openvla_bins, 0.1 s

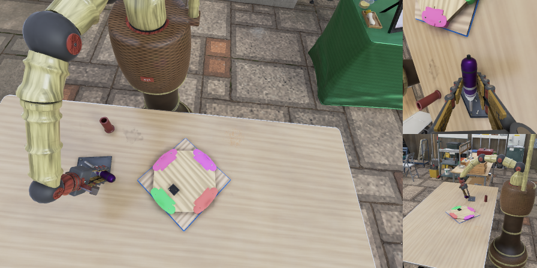R -416 168 883, 12 3 99, -33 94 1, 34. Base. Camera 959, 8 -44 -89

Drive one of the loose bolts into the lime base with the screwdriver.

125 127 129 128 128 128 40 128 128 128
